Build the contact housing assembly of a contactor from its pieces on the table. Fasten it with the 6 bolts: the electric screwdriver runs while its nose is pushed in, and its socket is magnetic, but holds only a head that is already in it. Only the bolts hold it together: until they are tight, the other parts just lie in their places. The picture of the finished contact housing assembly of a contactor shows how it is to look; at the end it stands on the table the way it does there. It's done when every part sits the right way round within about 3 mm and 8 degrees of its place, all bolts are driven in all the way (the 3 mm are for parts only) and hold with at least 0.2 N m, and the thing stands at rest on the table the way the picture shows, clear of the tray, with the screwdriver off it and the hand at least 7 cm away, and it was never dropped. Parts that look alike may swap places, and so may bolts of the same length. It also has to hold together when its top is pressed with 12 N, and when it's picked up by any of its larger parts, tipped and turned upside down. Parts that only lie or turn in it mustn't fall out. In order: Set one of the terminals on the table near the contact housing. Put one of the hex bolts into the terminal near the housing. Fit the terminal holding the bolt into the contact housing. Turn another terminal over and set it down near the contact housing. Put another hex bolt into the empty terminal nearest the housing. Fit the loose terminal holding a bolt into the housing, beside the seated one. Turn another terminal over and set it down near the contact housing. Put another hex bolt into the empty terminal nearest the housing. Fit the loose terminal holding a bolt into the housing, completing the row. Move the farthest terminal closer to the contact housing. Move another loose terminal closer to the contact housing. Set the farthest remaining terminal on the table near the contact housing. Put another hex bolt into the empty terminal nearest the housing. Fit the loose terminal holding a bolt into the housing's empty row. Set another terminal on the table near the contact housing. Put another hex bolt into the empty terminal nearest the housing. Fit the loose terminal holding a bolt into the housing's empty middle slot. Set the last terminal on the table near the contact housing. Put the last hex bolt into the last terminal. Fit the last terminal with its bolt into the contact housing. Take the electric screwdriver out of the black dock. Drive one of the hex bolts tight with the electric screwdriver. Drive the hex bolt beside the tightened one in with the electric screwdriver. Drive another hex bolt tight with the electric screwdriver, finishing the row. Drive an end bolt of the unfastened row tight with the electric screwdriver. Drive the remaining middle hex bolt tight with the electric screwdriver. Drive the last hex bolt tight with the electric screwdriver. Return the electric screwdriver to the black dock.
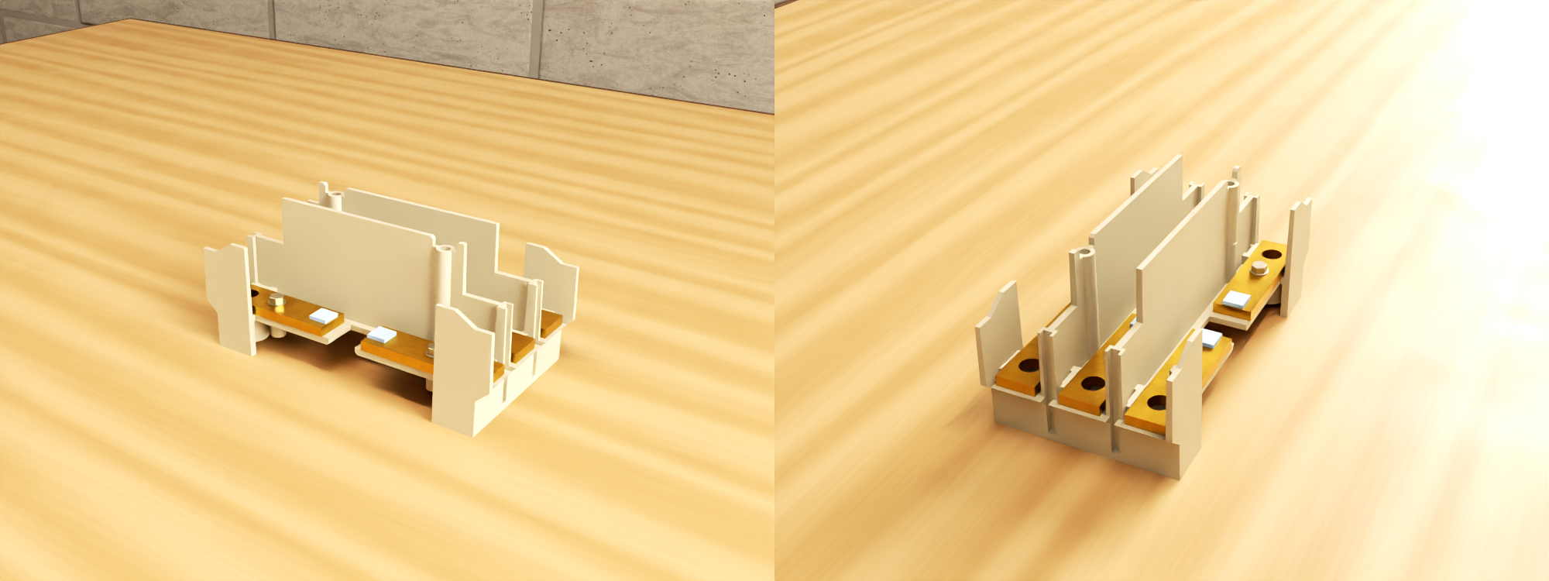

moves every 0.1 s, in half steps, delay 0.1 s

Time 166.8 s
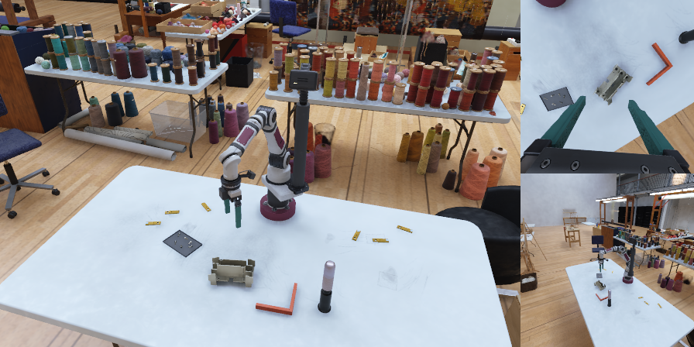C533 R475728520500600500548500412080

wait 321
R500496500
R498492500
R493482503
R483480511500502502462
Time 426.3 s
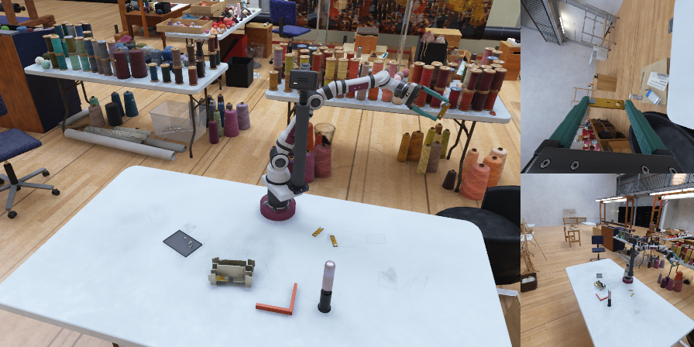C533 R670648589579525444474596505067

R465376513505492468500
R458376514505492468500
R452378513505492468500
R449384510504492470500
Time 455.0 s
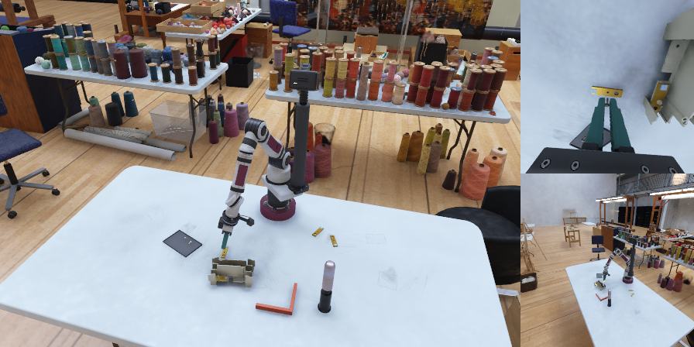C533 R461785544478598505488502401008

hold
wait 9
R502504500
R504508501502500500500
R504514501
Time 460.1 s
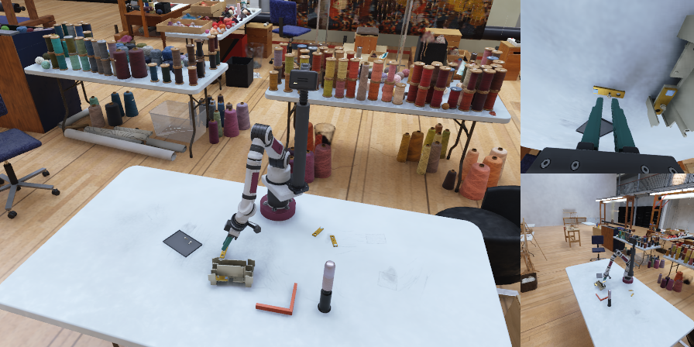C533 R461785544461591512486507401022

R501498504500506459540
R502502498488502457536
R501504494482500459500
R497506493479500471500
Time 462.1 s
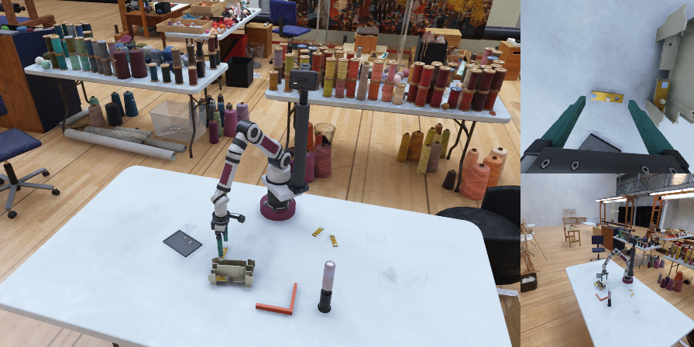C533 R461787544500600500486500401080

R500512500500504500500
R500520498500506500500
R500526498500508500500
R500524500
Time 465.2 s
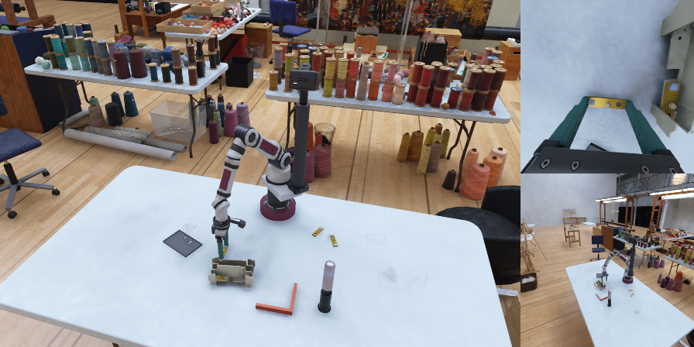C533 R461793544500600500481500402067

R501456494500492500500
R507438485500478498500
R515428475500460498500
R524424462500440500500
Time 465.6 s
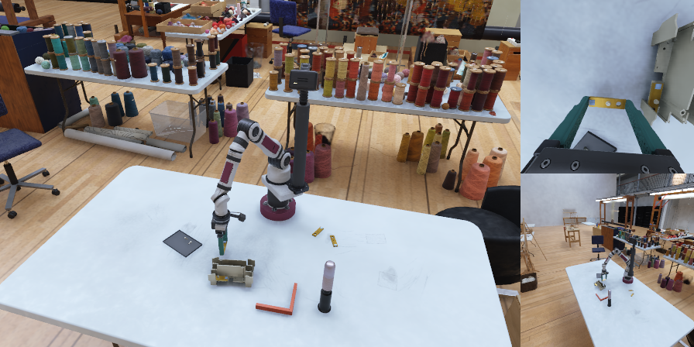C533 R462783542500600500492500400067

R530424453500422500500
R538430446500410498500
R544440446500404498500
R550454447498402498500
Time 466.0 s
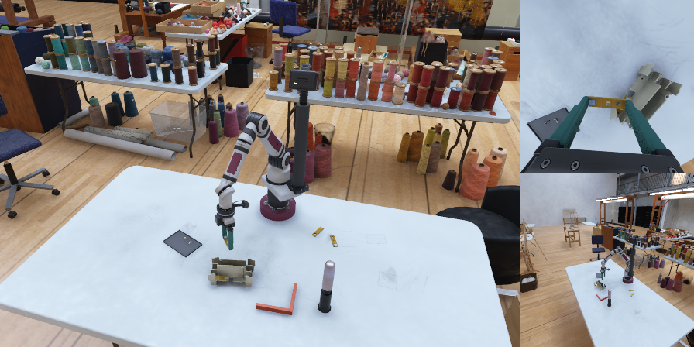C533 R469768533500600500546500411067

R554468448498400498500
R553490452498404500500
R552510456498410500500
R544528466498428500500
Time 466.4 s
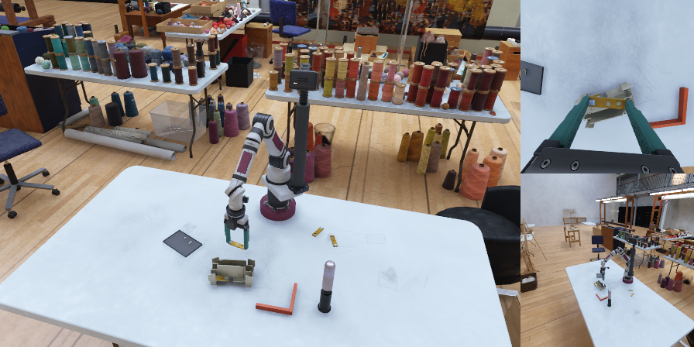C533 R479763523500600500592500461067

R533534476498448500500
R519528488498472500500
R507516493
R501506496500498498500
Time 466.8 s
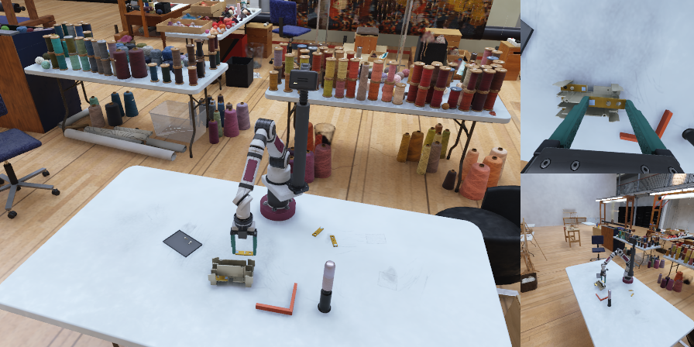C533 R485769519500600499600500492067

hold
hold
hold
R500500500
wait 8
R500502500
R500508500500500502500
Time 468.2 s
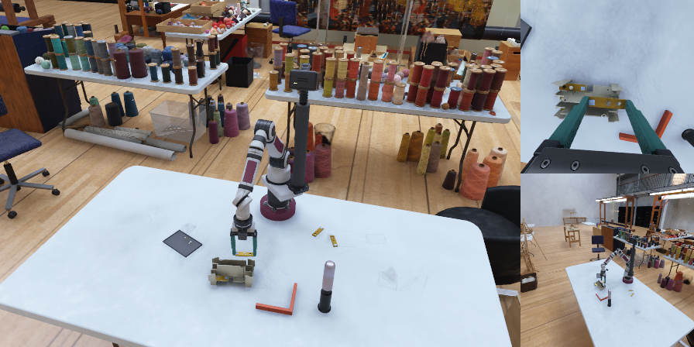C533 R485769519501600500600499492067

R500516500
R500522500
R500528500
R500530502
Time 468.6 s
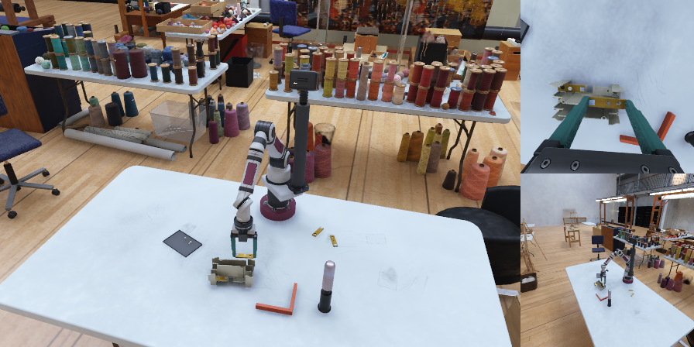C533 R485772519500600500600500492067

R500526500
R502522500
R502516500
R502514500
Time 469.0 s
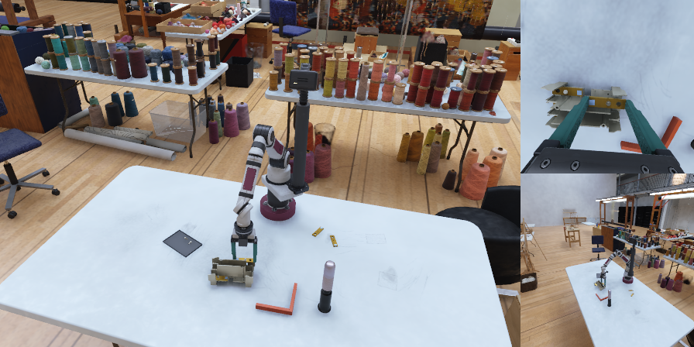C533 R485779519500600500600500492067

R500514500
R500518500
R498524500
R500528500
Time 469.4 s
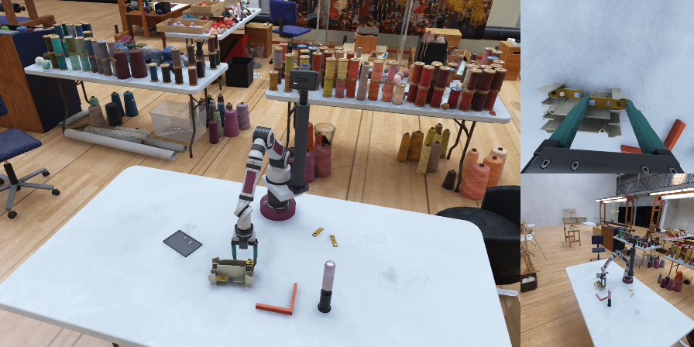C533 R485782519500600500600500492067

R500524502
R500516502
R500510502
R500506500
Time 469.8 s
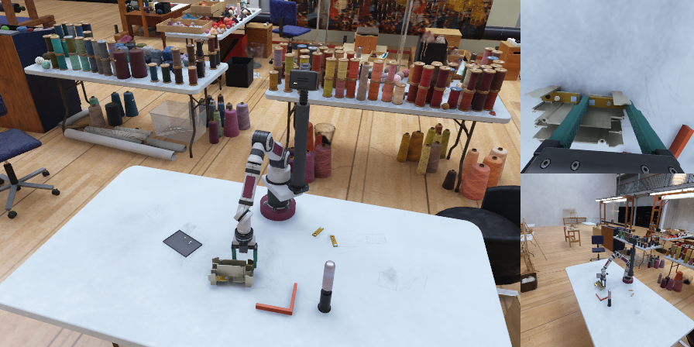C533 R485786519500600500600500492067

R498504498
hold
hold
R500500498
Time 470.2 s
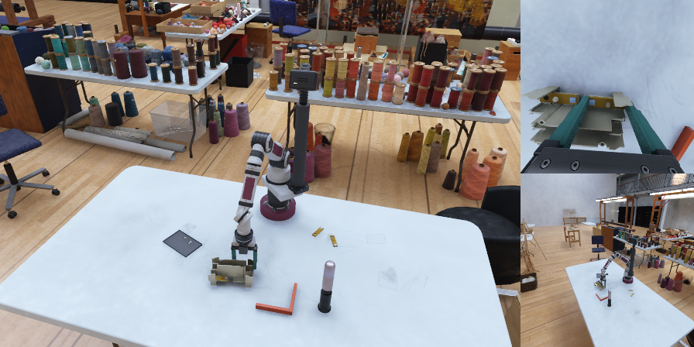C533 R485787519500600500600500492067

hold
hold
hold
hold
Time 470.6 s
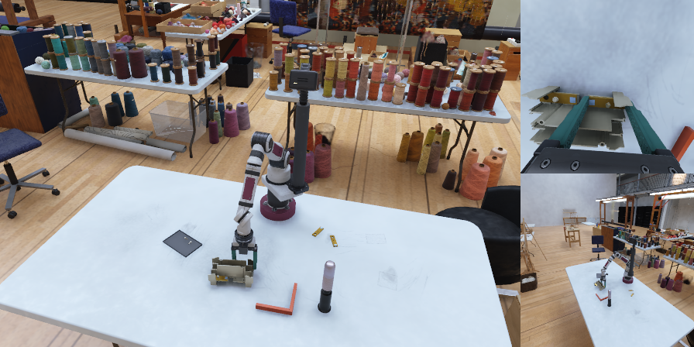C533 R485787519500600500600500492067

hold
hold
hold
hold
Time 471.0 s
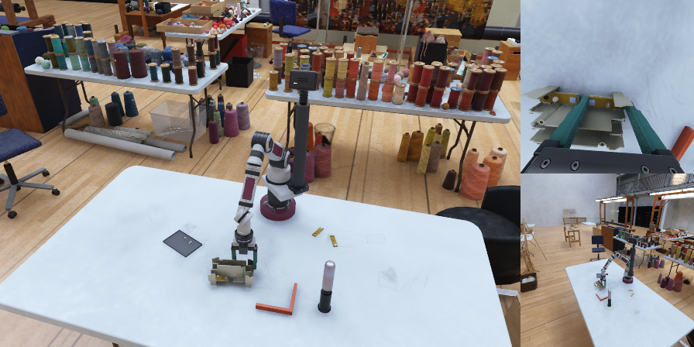C533 R485787519500600500600500492067

hold
hold
hold
hold
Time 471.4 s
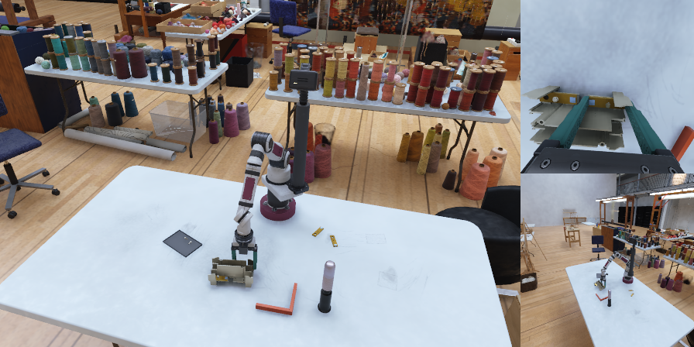C533 R485787519500600500600500492067

hold
hold
hold
R500500500
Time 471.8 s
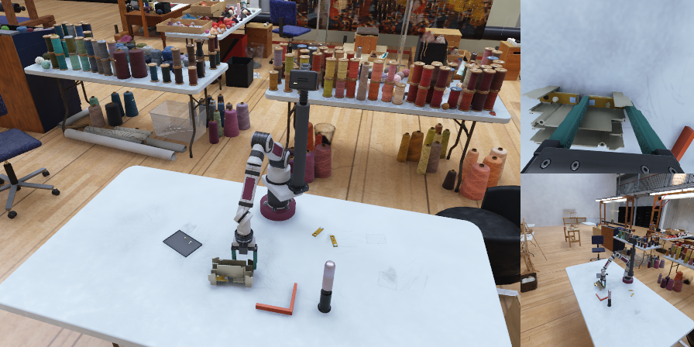C533 R485787519500600500600500492067

hold
R500502500
R500504500
hold
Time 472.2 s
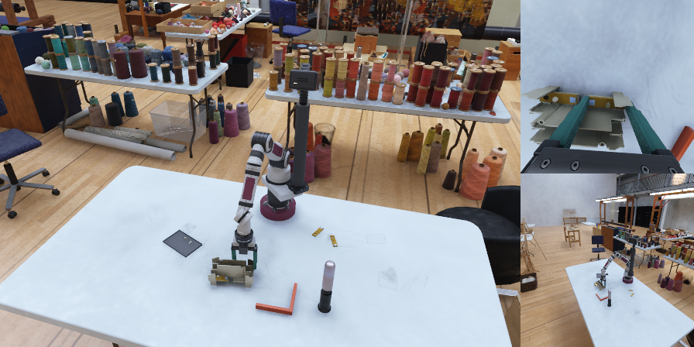C533 R485788519500600499600500492067

hold
R500502500
hold
hold
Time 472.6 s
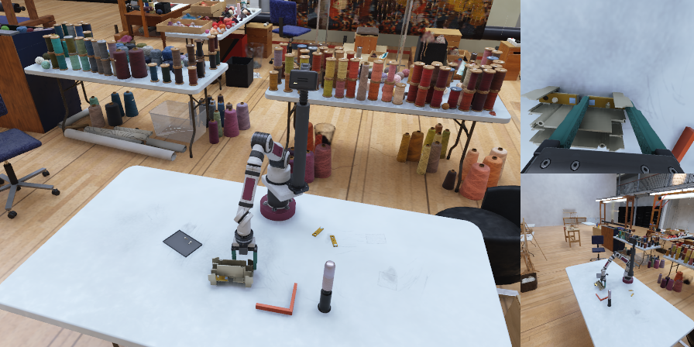C533 R485788519500600500600500492067

hold
hold
hold
hold
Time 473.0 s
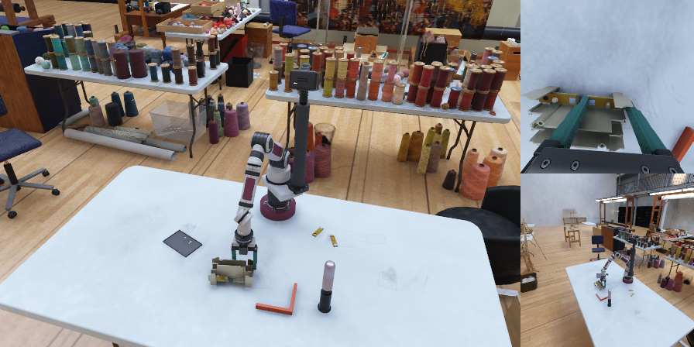C533 R485788519500600500600500492067

hold
hold
hold
hold
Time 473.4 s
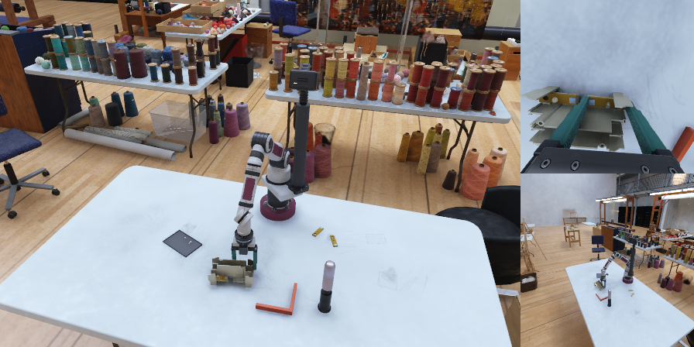C533 R485788519500600500600500492067

hold
hold
hold
hold
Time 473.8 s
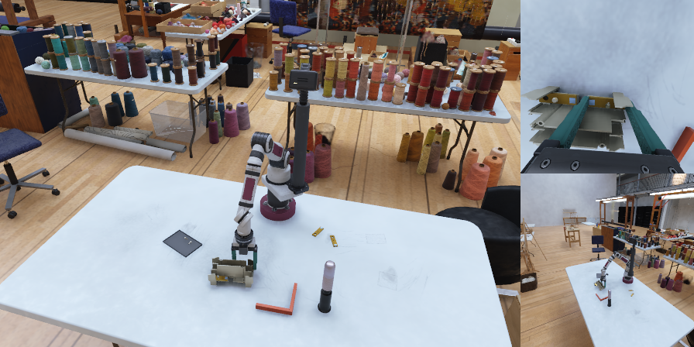C533 R485788519500600500600500492067

hold
hold
hold
hold
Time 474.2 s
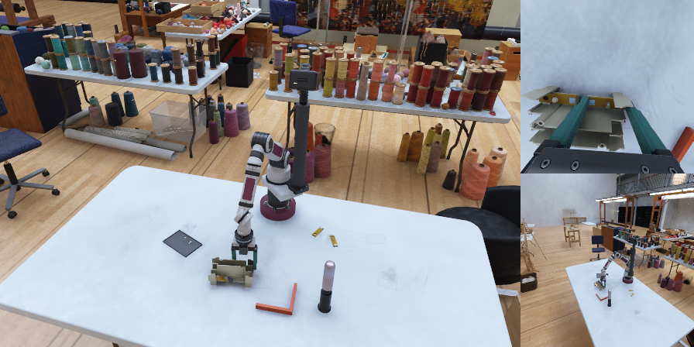C533 R485788519500600500600500492067

hold
hold
hold
hold
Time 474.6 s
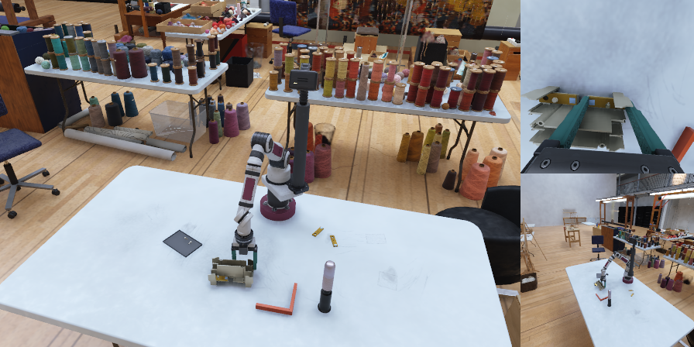C533 R485788519500600500600500492067

hold
hold
hold
hold
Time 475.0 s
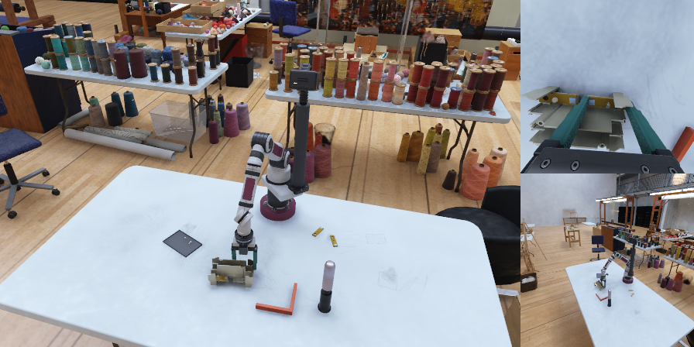C533 R485788519500600500600500492067

hold
hold
hold
hold
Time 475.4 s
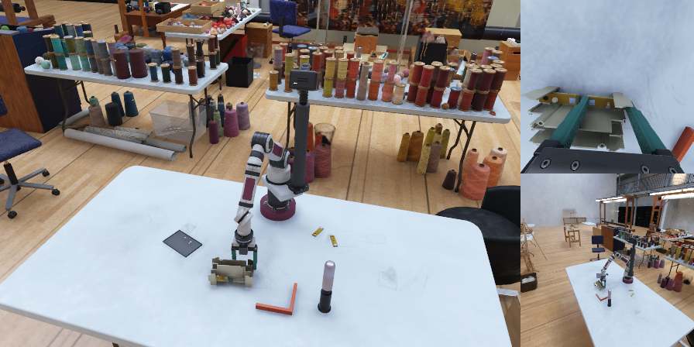C533 R485788519500600500600500492067

hold
hold
hold
hold
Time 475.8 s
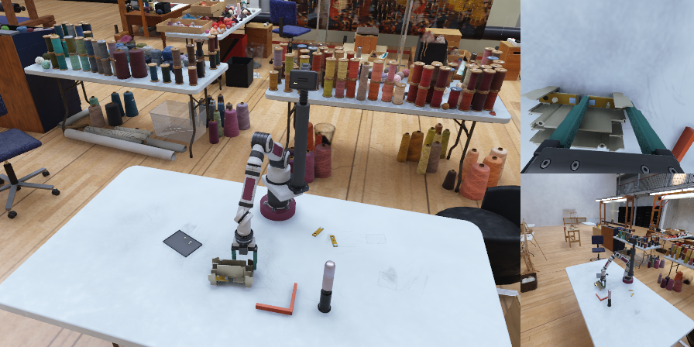C533 R485788519500600500600500492067

hold
hold
hold
hold
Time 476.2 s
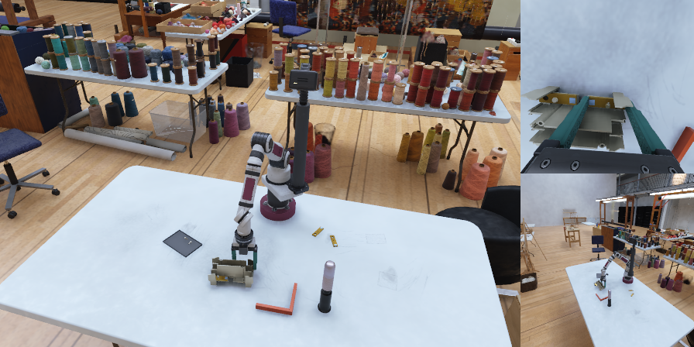C533 R485788519500600500600500492067

hold
hold
hold
hold
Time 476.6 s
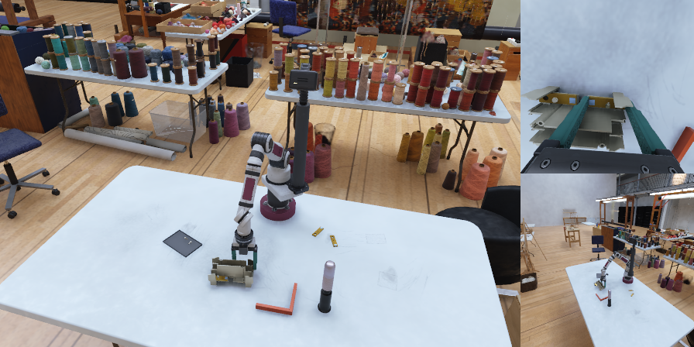C533 R485788519500600500600500492067

hold
hold
hold
hold
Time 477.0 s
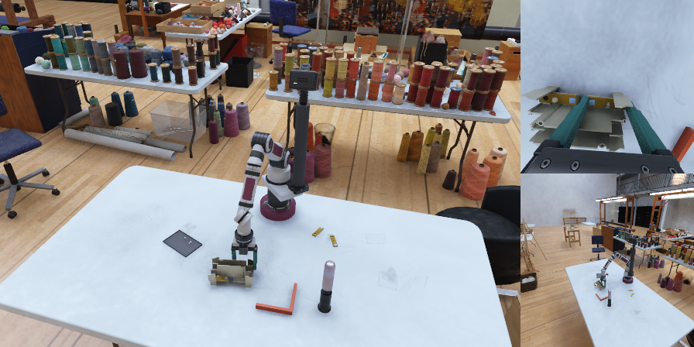C533 R485788519500600500600500492067

hold
hold
hold
R500502500500500500514
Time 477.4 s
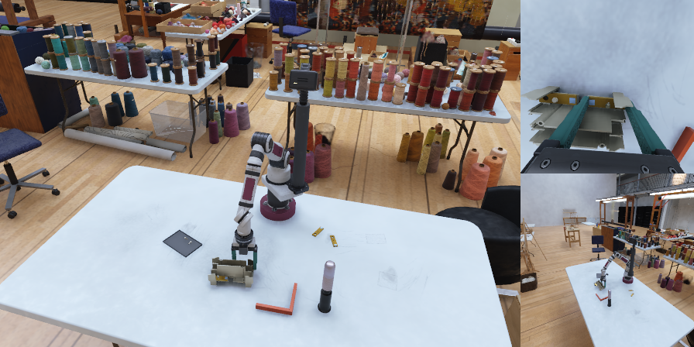C533 R485788519500600500600500492067

R500502500500500500508
hold
hold
hold
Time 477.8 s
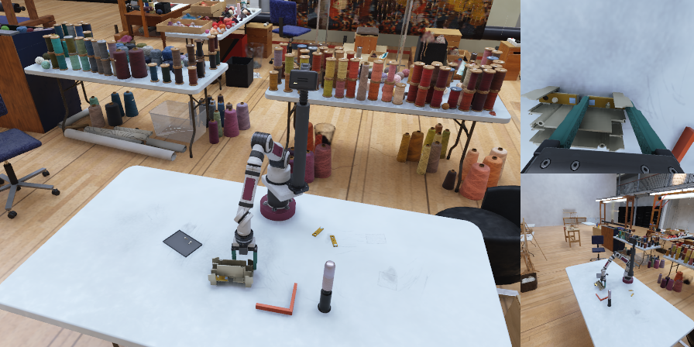C533 R485788519500600500600500492067

hold
hold
R500498500
R500492500
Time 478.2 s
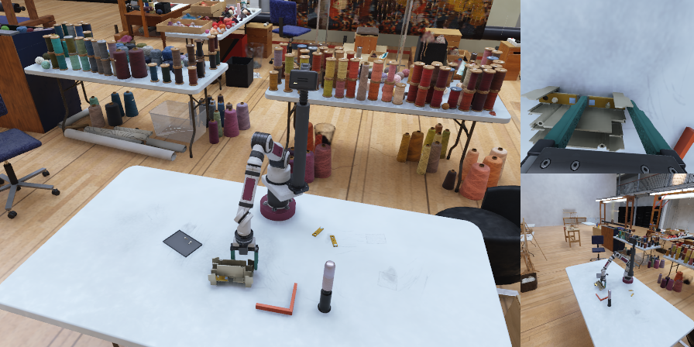C533 R485788519500600500600500492075

R500476500
R498458498
R498444500
R502438502
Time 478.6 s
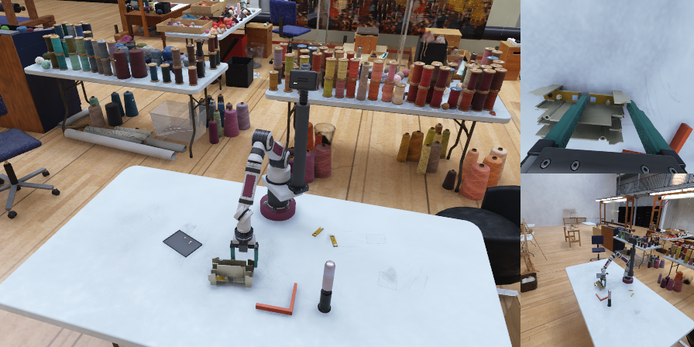C533 R485783519500600499600500492075

R509442506502502498500
R518448512505502495467
R539468528511506488500
R560490545516510483500
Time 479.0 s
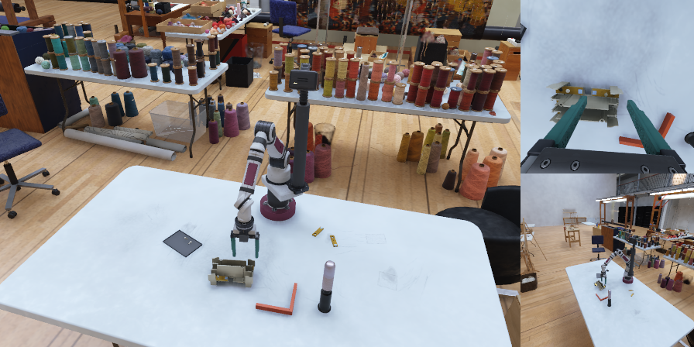C533 R487770520502600501600498491070

R578508559521514480500
R588514567523514478500
R595518573525516479500
R597518575529516479500
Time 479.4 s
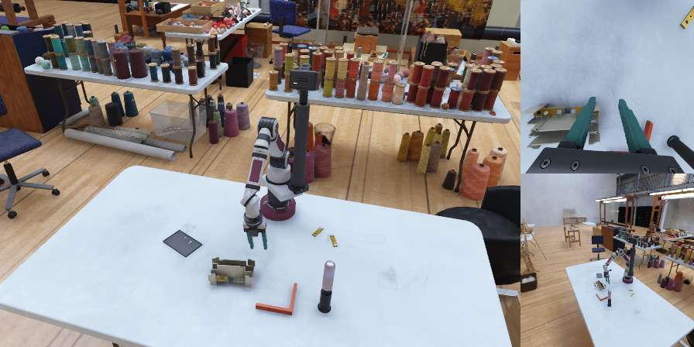C533 R501771531514598512598488482042

R595516575531518480500
R593516572530518482500
R593516572532518484500
R595516573531518486500
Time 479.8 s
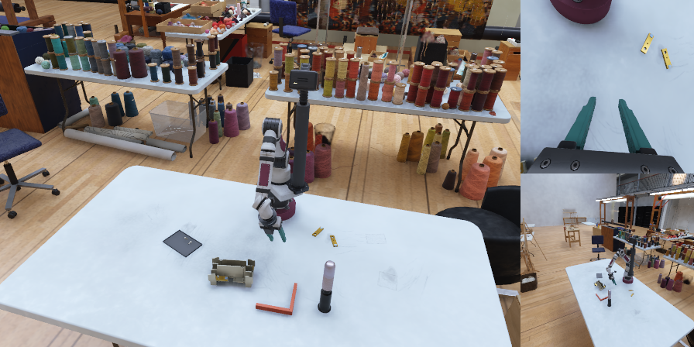C533 R523775548530591530592481466042

R594516570533518488500
R592518570535518491500
R590518570534518493500
R590516570534518495500
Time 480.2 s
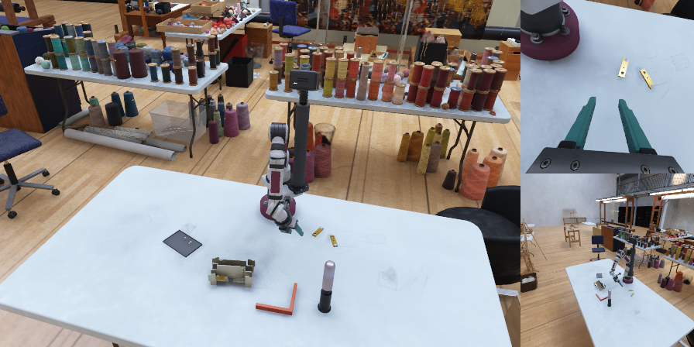C533 R540777561538581544587485452042

R586516567533518497500
R581518564533518499500
R563522552527514499500
R546526536518512500500
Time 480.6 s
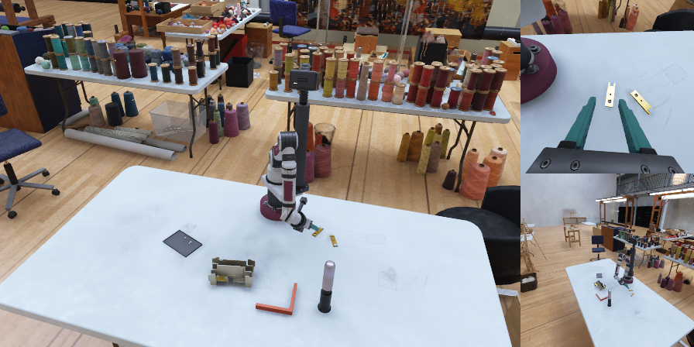C533 R558781574545569556580496440042

R525522519
R511514508504504499500
hold
hold
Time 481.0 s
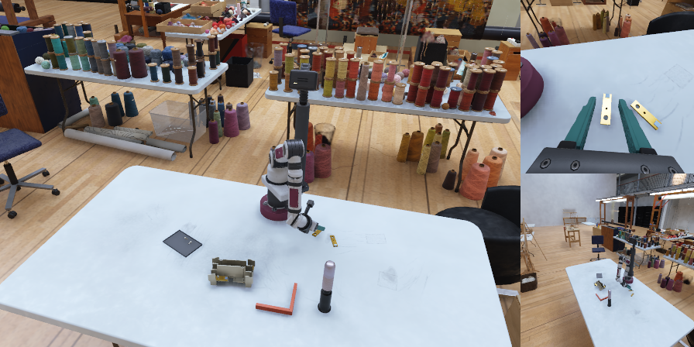C533 R564784579548564560577502436042

hold
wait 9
R500502500
R500506500
R500512500
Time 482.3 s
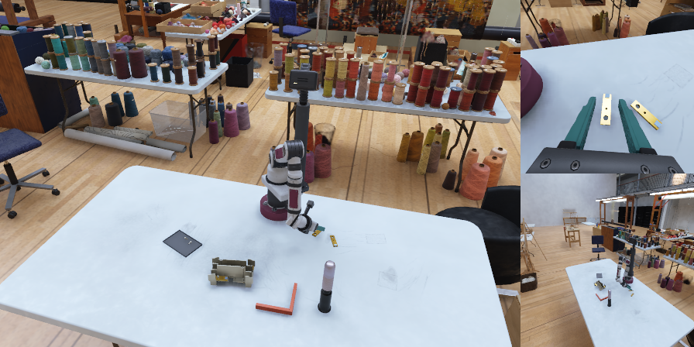C533 R564785579548564560577502436042

R498520498
R498526498
R500522500
R500514500
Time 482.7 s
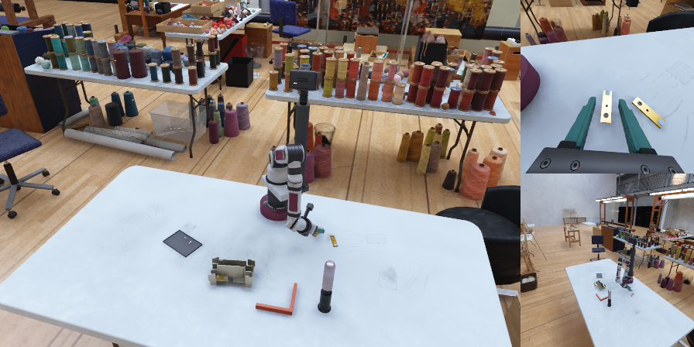C533 R564789579549564560577502436042

R500506500
hold
hold
R500500500500500500471
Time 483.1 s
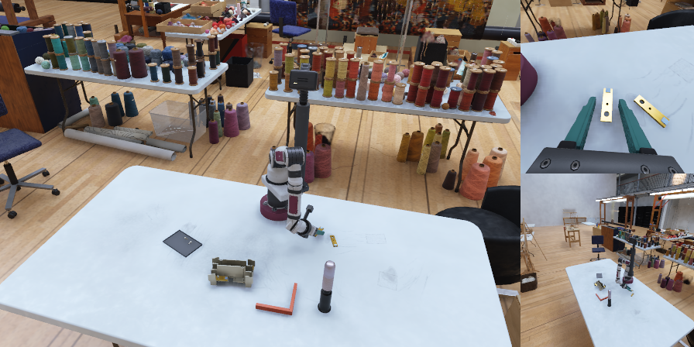C533 R564790579549564560577502436042

hold
hold
hold
hold
hold
